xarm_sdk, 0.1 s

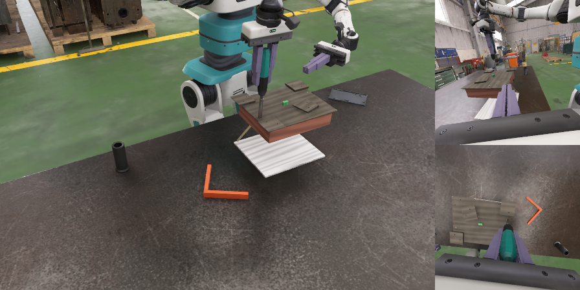R 471 -319 314, -7 2 -100, -28 -96 0, 27. L 399 11 214, 0 -99 -14, -100 0 0, 2. Base. Camera 1111 -1067 802, -60 54 -59, 67 74 0
right.set_servo_cartesian([471.2, -318.8, 313.7, -179.9, 4.3, -16.1])
right.set_gripper_position(178)
left.set_servo_cartesian([399.0, 11.5, 214.0, 179.5, -82.2, -89.7])
left.set_gripper_position(11)
base.move(0.0, 0.0, 0.0)

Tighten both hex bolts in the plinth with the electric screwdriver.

right.set_servo_cartesian([470.8, -319.5, 311.5, -180.0, 4.4, -16.1])
right.set_gripper_position(0)
left.set_servo_cartesian([399.3, 11.4, 213.8, 179.4, -82.2, -89.6])
left.set_gripper_position(1)
base.move(-0.1, 0.0, 0.0)
